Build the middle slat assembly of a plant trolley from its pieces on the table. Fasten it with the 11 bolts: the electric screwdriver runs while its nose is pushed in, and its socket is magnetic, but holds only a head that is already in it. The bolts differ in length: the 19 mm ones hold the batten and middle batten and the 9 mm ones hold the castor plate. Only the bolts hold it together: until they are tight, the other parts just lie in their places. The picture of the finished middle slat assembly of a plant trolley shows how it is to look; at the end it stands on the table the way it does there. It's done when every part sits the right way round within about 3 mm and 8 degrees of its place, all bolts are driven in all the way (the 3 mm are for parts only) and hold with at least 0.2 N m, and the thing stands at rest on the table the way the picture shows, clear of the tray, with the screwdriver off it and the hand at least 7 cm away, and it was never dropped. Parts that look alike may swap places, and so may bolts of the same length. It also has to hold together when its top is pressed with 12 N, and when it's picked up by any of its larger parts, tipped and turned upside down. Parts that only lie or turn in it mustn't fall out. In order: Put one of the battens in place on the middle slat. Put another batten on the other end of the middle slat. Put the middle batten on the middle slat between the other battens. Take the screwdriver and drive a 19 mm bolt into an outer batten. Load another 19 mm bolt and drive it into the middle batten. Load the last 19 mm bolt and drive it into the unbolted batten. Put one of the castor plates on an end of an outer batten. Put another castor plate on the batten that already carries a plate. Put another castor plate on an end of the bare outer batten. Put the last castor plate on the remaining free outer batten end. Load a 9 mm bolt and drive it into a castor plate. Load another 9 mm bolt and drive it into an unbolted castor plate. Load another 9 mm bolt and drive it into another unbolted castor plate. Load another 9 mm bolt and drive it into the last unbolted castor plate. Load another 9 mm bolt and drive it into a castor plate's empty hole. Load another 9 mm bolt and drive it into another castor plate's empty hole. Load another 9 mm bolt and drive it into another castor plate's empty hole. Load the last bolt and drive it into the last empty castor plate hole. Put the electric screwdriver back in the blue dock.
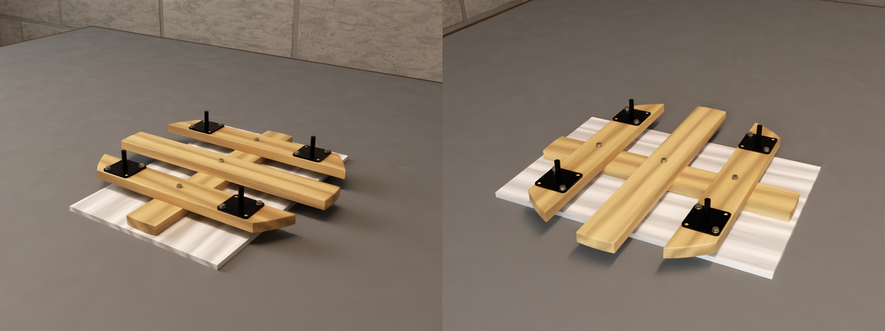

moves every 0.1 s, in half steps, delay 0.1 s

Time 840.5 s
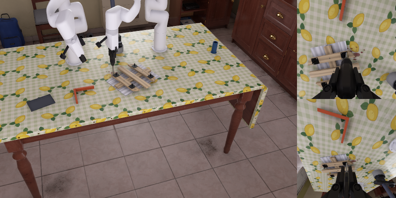C541 R407746627527595517447500585008e363661716 L449753653495600496448501585031e519664733

hold
hold
L500498500
hold
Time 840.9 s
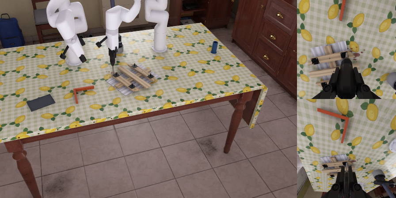C541 R407746627527595517447500585008e363661716 L449754653495600496448501585031e519664733

hold
hold
hold
hold
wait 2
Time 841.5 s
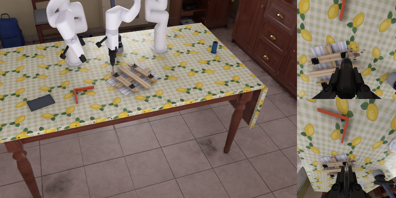C541 R407746627527595517447500585008e363661716 L449754653495600496448501585031e519664733

hold
hold
hold
hold
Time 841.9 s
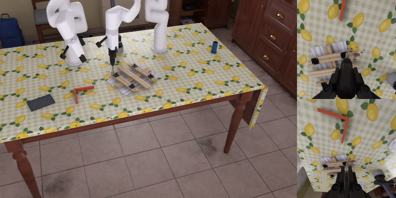C541 R407746627527595517447500585008e363661716 L449754653495600496448501585031e519664733

hold
hold
hold
hold
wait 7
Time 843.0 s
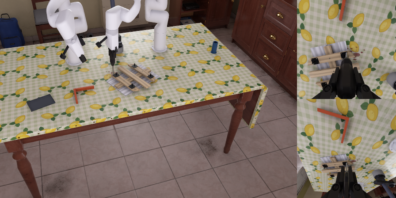C541 R407746627527595517447500585008e363661716 L449754653495600496448501585031e519664733

hold
hold
hold
hold
hold
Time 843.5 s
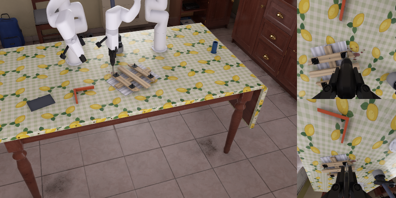C541 R407746627527595517447500585008e363661716 L449754653495600496448501585031e519664733

hold
L500500500
L500504500
L500508500
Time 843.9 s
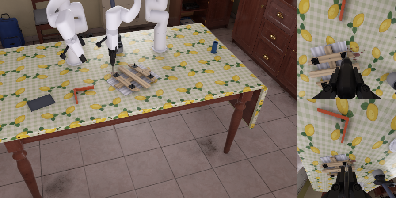C541 R407746627527595517447500585008e363661716 L449754653495600496448501585031e519664733

L499510502
L499508502
L499510502
hold
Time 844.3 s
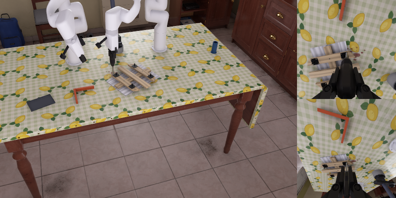C541 R407746627527595517447500585008e363661716 L448755653496600496448501585031e518664732

hold
L501508503
hold
hold
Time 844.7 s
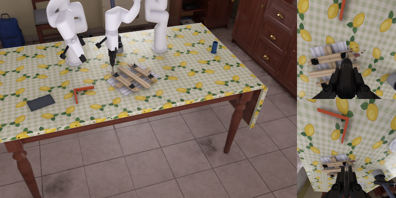C541 R407746627527595517447500585008e363661716 L448755653496600496448501585031e518664732

hold
L501510503
hold
hold
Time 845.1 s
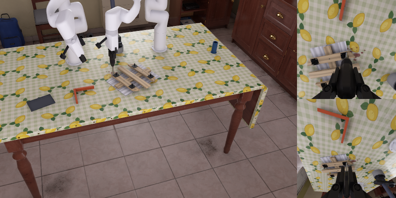C541 R407746627527595517447500585008e363661716 L448755653496600496448501585031e518664732

hold
hold
L501510503
hold
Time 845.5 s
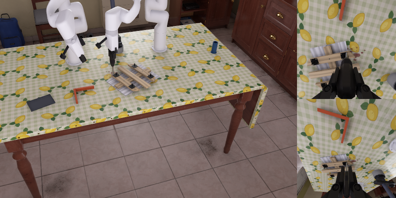C541 R407746627527595517447500585008e363661716 L448755653496600496448501585031e518664732

hold
L501510503
hold
hold
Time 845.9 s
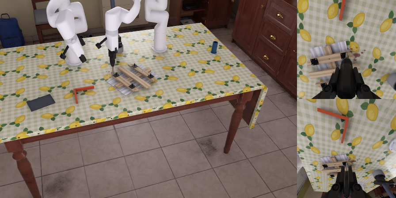C541 R407746627527595517447500585008e363661716 L448755653496600496448501585031e518664732

hold
L501510503
hold
L501512503
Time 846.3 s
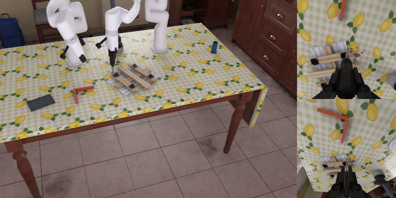C541 R407746627527595517447500585008e363661716 L448755653496600496448501585031e518664732

hold
hold
L501510503
hold
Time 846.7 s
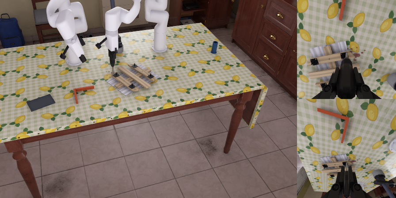C541 R407746627527595517447500585008e363661716 L448755653496600496448501585031e518664732

hold
hold
L501510503
hold
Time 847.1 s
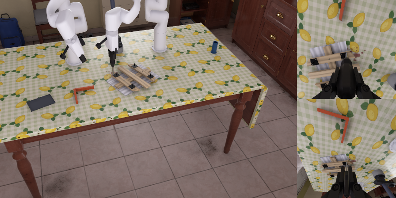C541 R407746627527595517447500585008e363661716 L448756653496600496448501585031e518664732

hold
hold
L501510503
hold
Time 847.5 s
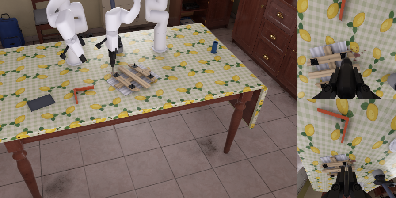C541 R407746627527595517447500585008e363661716 L448756653496600496448501585031e518664732

hold
L501510503
hold
hold
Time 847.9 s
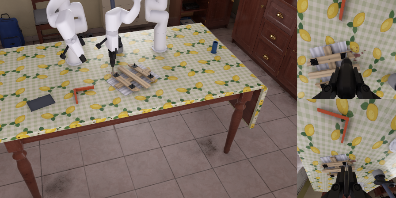C541 R407746627527595517447500585008e363661716 L448756653496600496448501585031e518664732

L501510503
hold
L501512503
hold
